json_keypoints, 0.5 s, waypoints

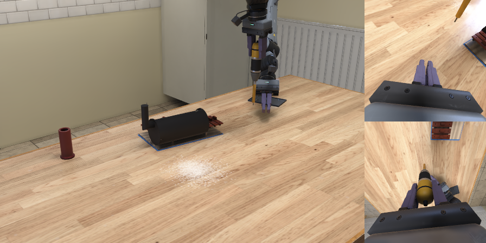R 462 -38 299, -1 10 -99, -100 -3 0, 35. L 433 69 56, 50 -57 -65, -76 -64 -2, 8. Base. Camera 1435 -1183 647, -71 59 -38, 64 77 -1
{"right": {"points": [463.1, -50.6, 418.4, 489.9, -37.1, 298.9, 434.5, -39.0, 299.1]}, "left": {"points": [373.6, 137.3, 135.0, 422.7, 60.1, 56.1, 444.2, 78.2, 56.8]}, "base": [0.0, 0.0, 0.000]}

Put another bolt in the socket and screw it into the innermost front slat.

{"right": {"points": [422.5, -120.9, 411.7, 436.7, -116.0, 292.2, 419.3, -106.2, 292.2]}, "left": {"points": [372.4, 158.8, 166.7, 387.1, 123.6, 52.0, 410.0, 141.3, 53.2]}, "base": [0.0, 0.1, 0.000]}
